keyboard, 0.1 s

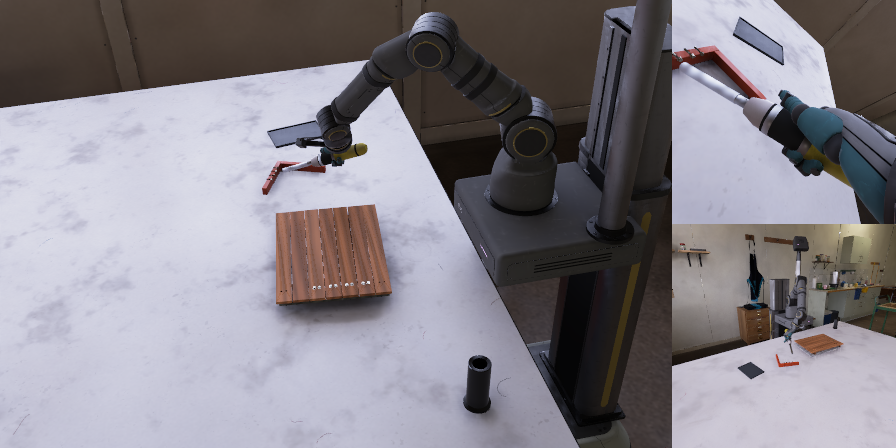R -59 975 1531, -7 100 -4, 20 5 98, 0, tips 57 80 66, 18 26 63, 4 23 52. Base. Camera 1802, -4 59 80, 100 6 0

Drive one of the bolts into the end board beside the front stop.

> a1 f6 w1
